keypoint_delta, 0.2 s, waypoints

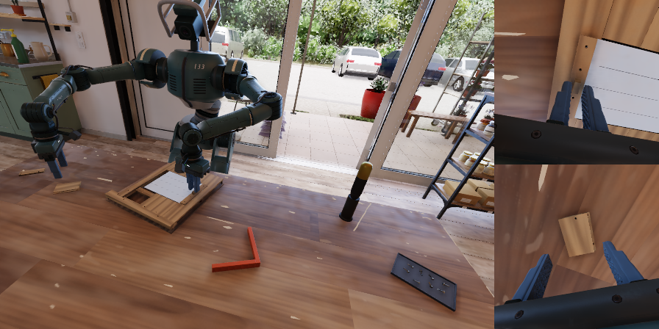R -632 480 685, 0 100 1, 40 1 -92, 70. L -151 500 657, 1 100 2, -89 0 45, 16. Base. Camera 563, 4 51 86, 100 -8 0

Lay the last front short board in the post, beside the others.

R501503499499501500499501500 L501486500499500499499500499 B500500500
